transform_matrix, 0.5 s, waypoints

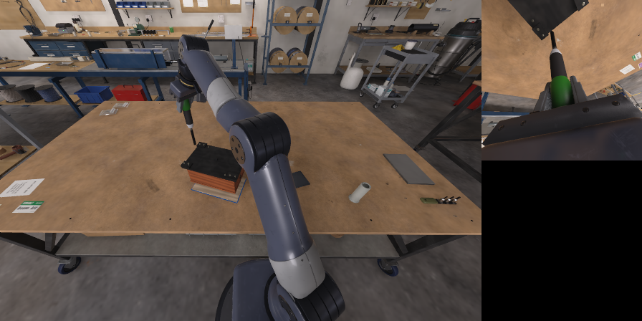R 610 374 398, 28 41 -87, -81 58 1, 35. Base. Head 0 45. Camera 23 155 697, 70 0 -71, 0 -100 0
matrix: -0.507 -0.815 0.281 0.610 -0.703 0.580 0.411 0.374 -0.498 0.011 -0.867 0.398; gripper: 0.035
base: 0.000 0.000 0.000
head: -0.001 0.792

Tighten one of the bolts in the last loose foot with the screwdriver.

matrix: -0.321 -0.931 0.175 0.517 -0.807 0.366 0.464 0.404 -0.496 0.008 -0.868 0.404; gripper: 0.000
